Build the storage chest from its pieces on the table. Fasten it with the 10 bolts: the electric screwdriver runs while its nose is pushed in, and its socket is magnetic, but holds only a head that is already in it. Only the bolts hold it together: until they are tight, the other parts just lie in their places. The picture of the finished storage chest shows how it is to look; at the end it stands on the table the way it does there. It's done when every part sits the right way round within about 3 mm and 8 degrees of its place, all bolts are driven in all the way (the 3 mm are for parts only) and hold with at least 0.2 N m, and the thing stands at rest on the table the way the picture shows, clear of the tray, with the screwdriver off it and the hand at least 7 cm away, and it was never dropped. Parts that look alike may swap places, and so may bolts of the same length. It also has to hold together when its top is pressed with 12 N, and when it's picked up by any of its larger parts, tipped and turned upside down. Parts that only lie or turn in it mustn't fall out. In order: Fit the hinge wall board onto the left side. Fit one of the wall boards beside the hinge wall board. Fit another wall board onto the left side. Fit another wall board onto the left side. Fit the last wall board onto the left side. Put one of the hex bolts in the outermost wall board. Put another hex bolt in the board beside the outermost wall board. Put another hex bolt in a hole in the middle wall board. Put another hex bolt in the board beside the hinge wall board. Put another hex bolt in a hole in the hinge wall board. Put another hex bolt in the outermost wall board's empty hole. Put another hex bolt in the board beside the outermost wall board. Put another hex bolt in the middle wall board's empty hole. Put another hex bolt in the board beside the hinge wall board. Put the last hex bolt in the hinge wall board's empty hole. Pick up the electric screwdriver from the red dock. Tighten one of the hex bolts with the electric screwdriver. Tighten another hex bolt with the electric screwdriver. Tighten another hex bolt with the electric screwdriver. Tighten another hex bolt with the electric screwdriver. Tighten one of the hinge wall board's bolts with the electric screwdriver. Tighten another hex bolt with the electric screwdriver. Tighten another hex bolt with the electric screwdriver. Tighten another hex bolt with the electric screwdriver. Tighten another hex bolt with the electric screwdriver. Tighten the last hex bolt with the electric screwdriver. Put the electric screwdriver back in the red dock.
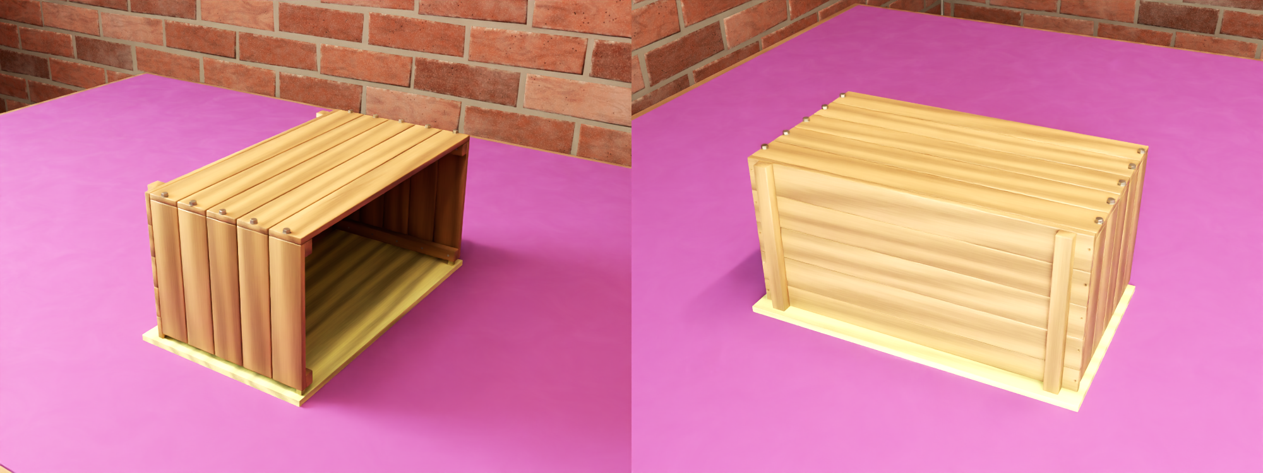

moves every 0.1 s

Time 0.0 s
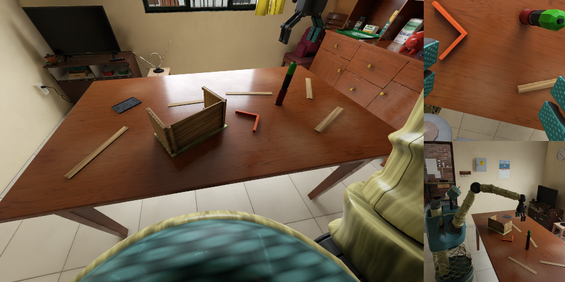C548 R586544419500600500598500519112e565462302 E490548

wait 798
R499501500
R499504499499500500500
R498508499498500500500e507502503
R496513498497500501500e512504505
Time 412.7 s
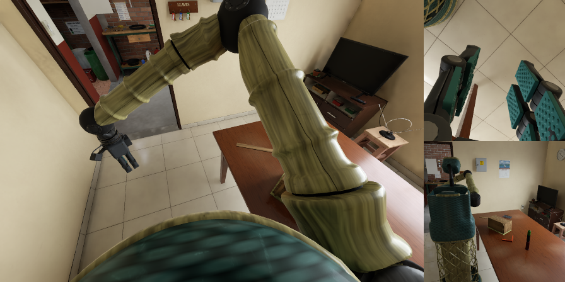C548 R413633333500600500430500572043e516519352 E490548

R512500508500503500500 B500500532
R513500509500503500500 B500500525
R513499509500503500500 B500500518
R514500509500503500500 B500500511
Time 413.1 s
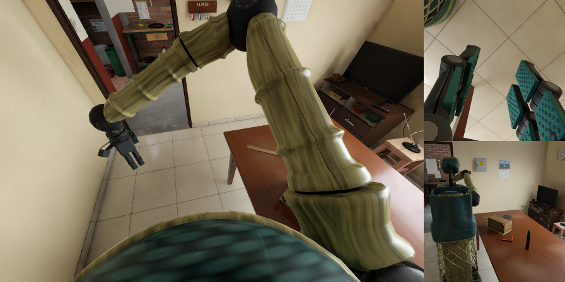C548 R419633337500600500434500575043e524518353 E490548

R514500509500503500500
R513500509500503500500e514500504 B505500500
R511500507500503500500 B513500499
R507501506 B521500499
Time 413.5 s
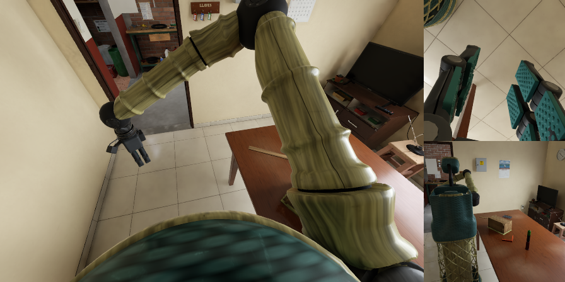C548 R424633341500600500437499578043e528518356 E490548

B529500498
R501501502 B537500498
R501500501 B544500498
B550500499
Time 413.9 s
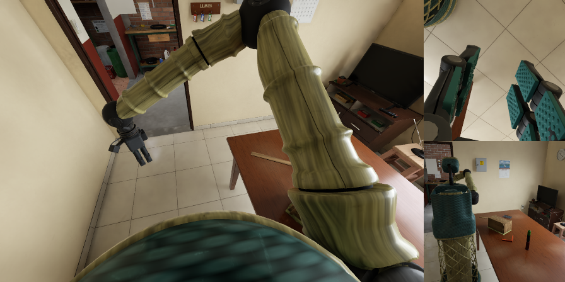C548 R425633341500600500438500578043e530517355 E490548

B555500499
B560500498
B563500498
B565500498
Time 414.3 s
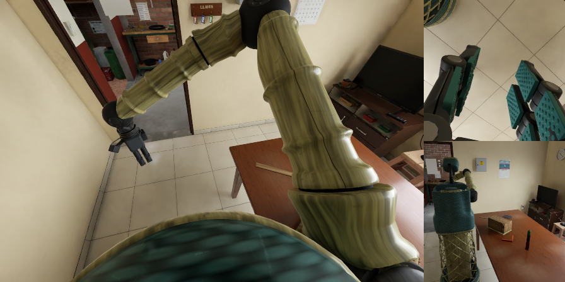C548 R425633341500600500438500578043e529517358 E490548

B565500498
B565500498
B563500498
B560500498
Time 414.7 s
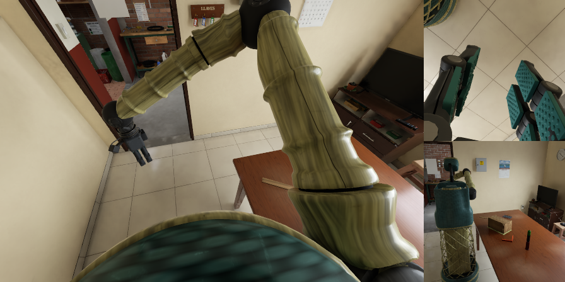C548 R425633341500600500438500578043e530517354 E490548

B556500499
B551500499
B544500499
R500499498 B538500499
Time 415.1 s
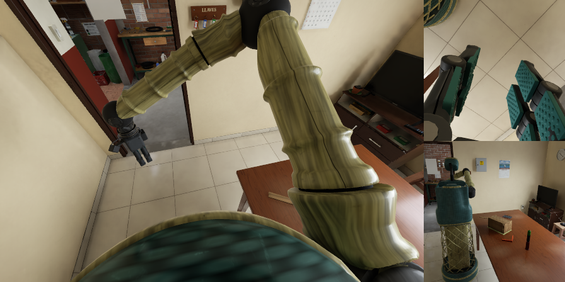C548 R425633341500600500438500578043e530517354 E490548

B530500499
B522500499
R500499498 B514500500
R499499497 B506500499
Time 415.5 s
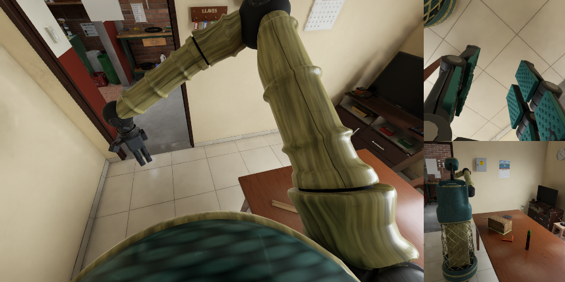C548 R425633341500600500438500578043e530517354 E490548

R501499498 B501500495
R505499502500501500500 B499500487
R512499507500503500500 B499500477
R517500510500504500500 B499500468
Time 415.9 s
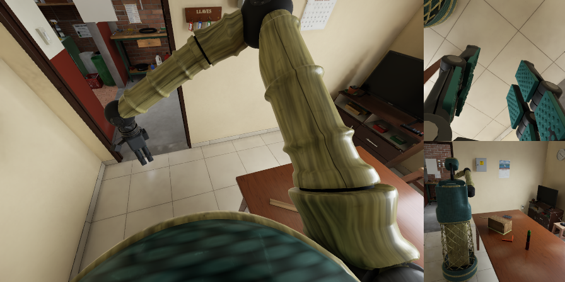C548 R428633342500600500439500579043e532517355 E490548

R519500511500504500500e519499503 B500500459
R518499509500504500500 B500500451
R518499509500504500500 B499500444
R517499508500503500500 B500500438
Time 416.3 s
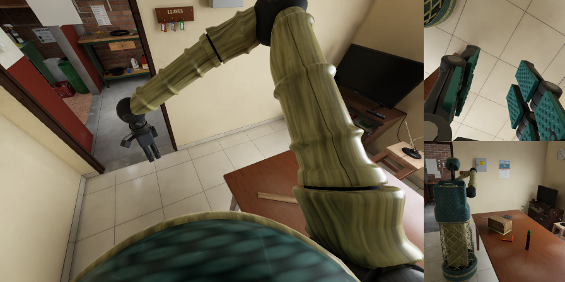C548 R435633347500600500444500583043e539516355 E490548

R516499507500503500500 B500500431
R515500507500503500500e515500501 B500500425
R513500505500503500500 B500500422
R510500504 B500500420
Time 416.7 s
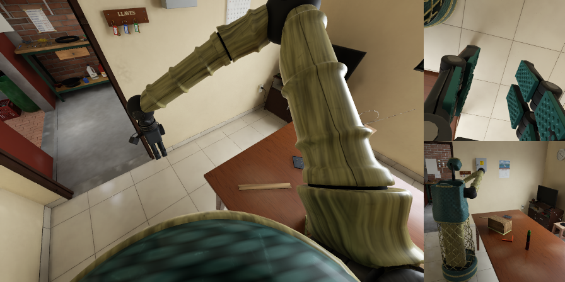C548 R441633349500600500447500585043e550515354 E490548

R507499503500502500500 B500500418
R505500501 B500500418
B500500419
R500500500 B500500420
